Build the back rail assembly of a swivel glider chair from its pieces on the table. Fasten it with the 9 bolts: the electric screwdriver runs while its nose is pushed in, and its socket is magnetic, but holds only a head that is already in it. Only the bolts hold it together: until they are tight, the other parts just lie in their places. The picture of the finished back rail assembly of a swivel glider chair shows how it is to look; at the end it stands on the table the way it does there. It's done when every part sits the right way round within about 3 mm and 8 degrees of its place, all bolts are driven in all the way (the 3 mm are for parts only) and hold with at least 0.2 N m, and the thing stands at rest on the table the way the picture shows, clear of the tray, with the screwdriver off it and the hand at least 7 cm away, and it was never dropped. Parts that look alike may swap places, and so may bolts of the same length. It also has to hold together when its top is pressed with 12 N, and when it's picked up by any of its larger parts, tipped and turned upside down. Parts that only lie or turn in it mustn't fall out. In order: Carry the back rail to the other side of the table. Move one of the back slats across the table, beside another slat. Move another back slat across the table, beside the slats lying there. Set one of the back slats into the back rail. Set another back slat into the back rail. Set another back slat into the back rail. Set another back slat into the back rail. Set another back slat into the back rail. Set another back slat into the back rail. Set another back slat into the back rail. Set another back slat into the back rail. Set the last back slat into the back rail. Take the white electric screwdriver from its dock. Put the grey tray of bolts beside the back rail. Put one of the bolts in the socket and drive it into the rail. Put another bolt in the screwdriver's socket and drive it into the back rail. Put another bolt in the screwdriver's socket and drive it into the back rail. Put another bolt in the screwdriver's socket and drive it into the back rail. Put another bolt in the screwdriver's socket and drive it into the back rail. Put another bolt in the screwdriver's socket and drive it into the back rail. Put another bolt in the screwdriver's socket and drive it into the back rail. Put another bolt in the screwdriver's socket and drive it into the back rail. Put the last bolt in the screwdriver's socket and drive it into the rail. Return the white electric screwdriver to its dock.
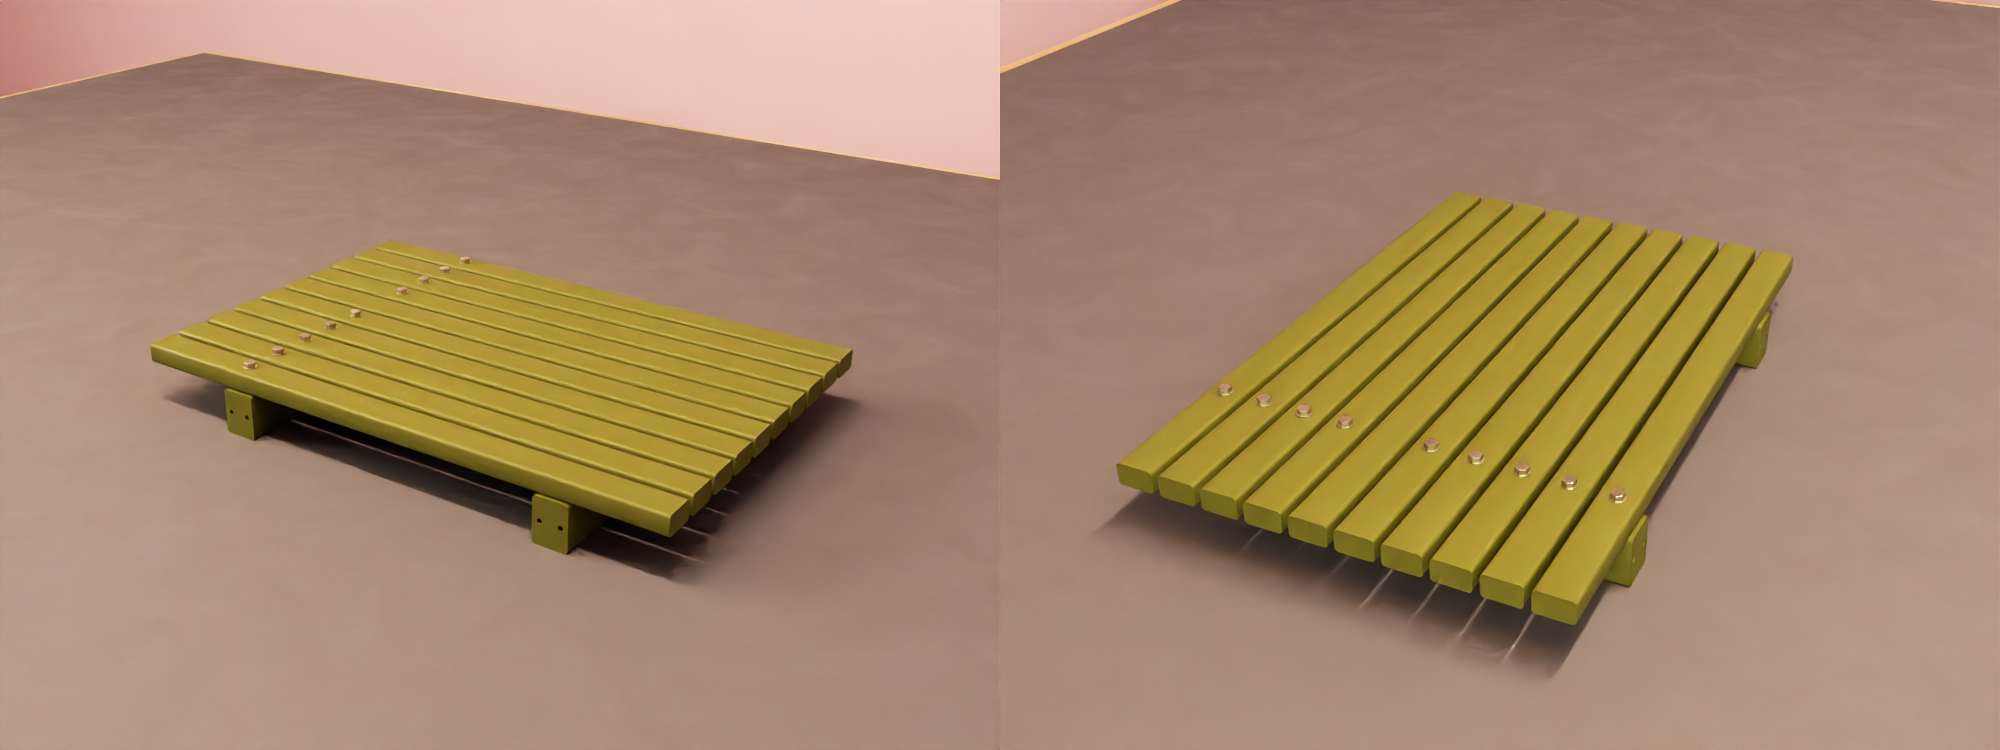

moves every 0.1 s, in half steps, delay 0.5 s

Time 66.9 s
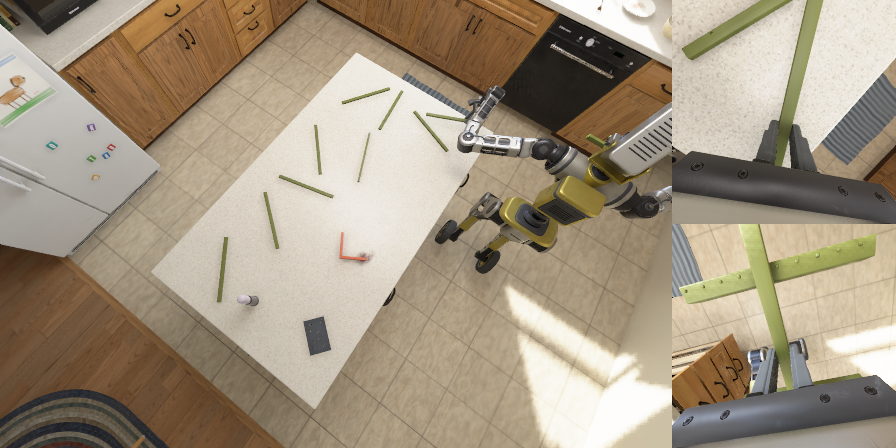C573 R850810440500600500579500438017e887742380 L694829506480598504518500598017e666788444

B559500500
R499498501 L499498499 B554500501
B548500501
B542500500
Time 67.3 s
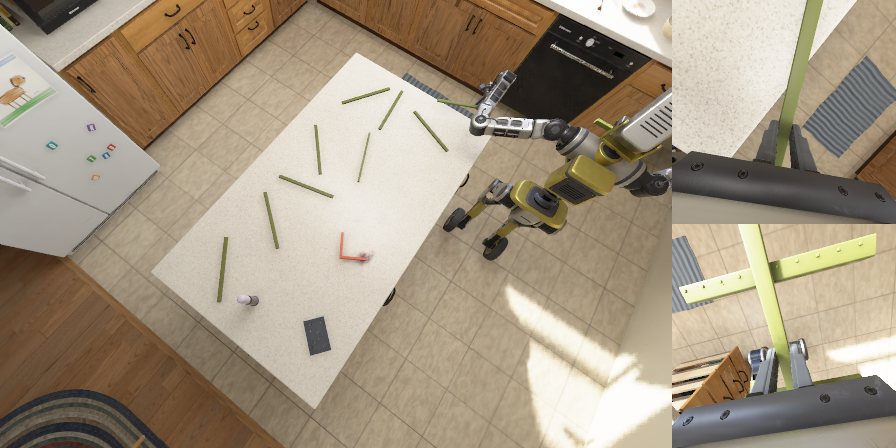C573 R871810468500600499579500439017e910742410 L714830533480598504517500598017e689788474

R500498497 L500500500 B535500500
R500498497 B528500500
B520500500
B512500500
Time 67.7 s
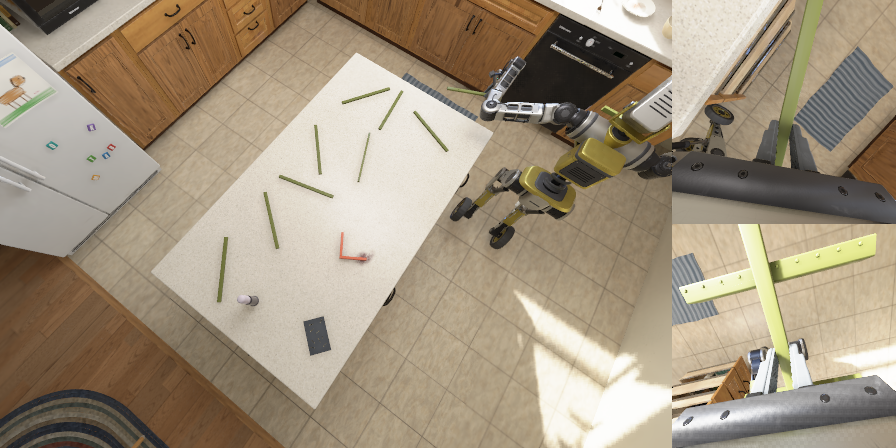C573 R885810486500600499579500439017e921742425 L728829552480598504517500598017e701788490

B505500501
R496498501 L494498497 B503500504
R494498506500498500500 L489498494 B506501510
R491498511500496500500 L485500490500496500500e495500486 B511501517
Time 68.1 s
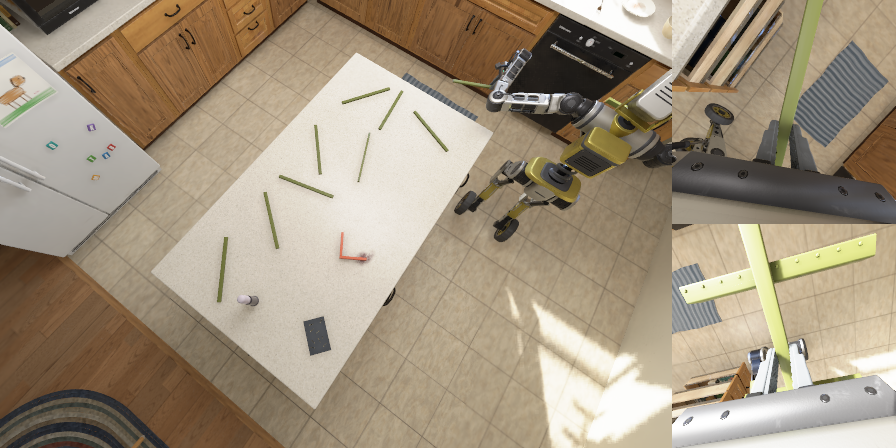C573 R895810500500600499579500439017e932742440 L739830565480598504517500598017e712788504

R490498515499494501500e490494515 L479502487500494500500 B516500524
R488498514499494501500 L478500483500494500500 B520500530
R488498514500494500500 L478498483500494500500 B524501536
R486500514500494500500 L478500483499494501500 B528501542
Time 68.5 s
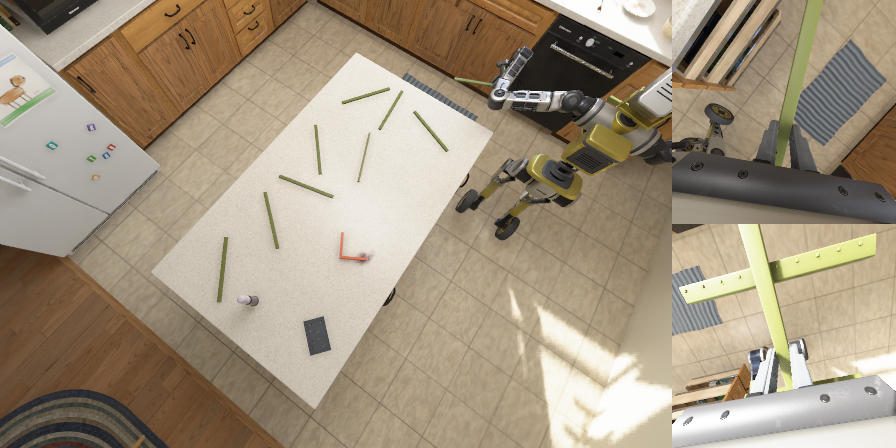C573 R896810502500600500580500440017e933742444 L738829566480598504516500599017e712788503

R484500515500494500500 L476502481499494501500 B532501548
R487498513500496500500 L478500480 B536502554
R486498511500496500500 L482500481500496500500 B539502559
R484498510500496500500 L485500481500494500500 B541502563
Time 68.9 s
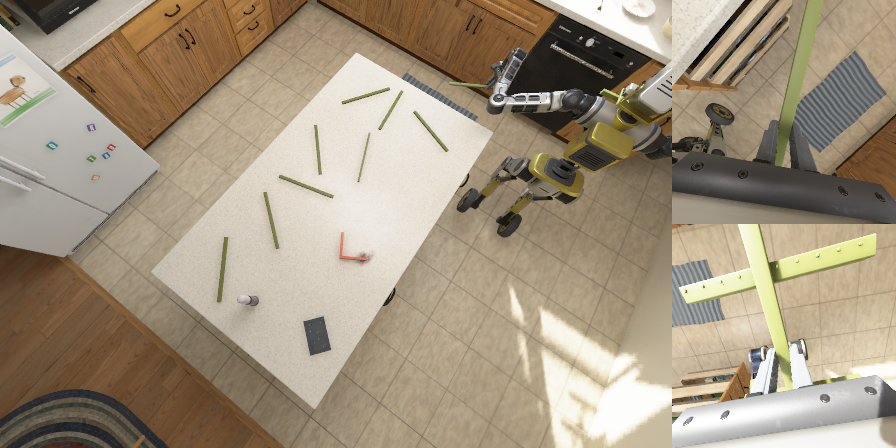C573 R892810517500600499586500450017e935741464 L728829562480598502505499600017e711790496

R487498507500496500500 L488500481 B544503567
R489498505500496500500 L489500483499496501500e502496484 B546503571
R489500505499496499500 L490502484499496501500 B549504575
R490500504499496499500 L492500483500496500500 B551504578
